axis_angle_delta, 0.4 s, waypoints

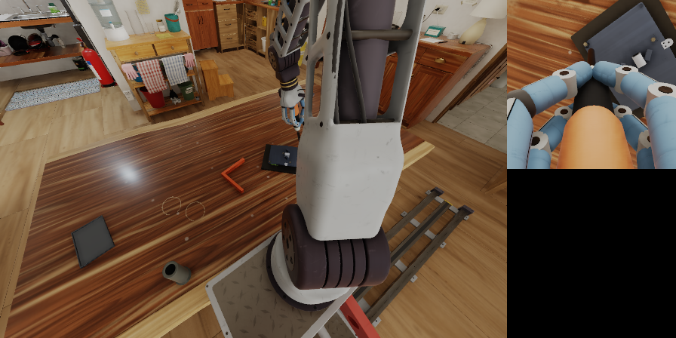R 681 -335 952, -18 -28 -94, -23 94 -23, 0, tips 19 -6 146, 18 9 146, -18 8 146, -18 -6 146. Base. Head -34 50. Camera 283 147 1359, 53 -36 -77, -56 -83 0

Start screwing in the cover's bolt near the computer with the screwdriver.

position: 0.5 -1.4 -2.8; rotation: -0.39 0.23 0.89 0.5; thumb: -0.1 1.0 -0.5; index: 0.0 -1.8 -0.9; middle: 0.0 -1.7 -0.8; ring: 0.0 1.7 -0.9
